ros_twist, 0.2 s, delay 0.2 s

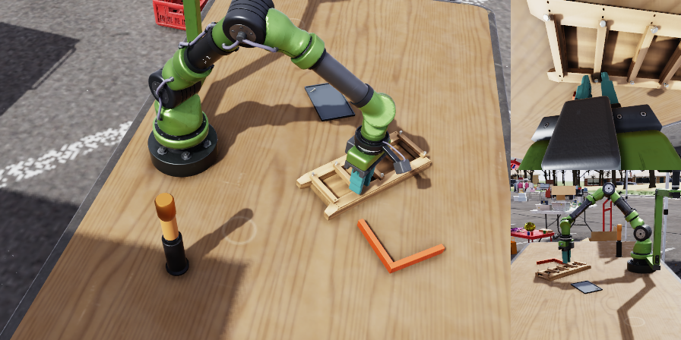R 436 -36 50, 0 0 -100, 48 88 0, 22. Camera 374 -795 888, -16 65 -74, 97 24 1

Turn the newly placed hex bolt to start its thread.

twist: {linear: {x: 0.000, y: 0.000, z: 0.000}, angular: {x: 0.00, y: 0.00, z: 0.00}}
gripper: {position: 0.014}
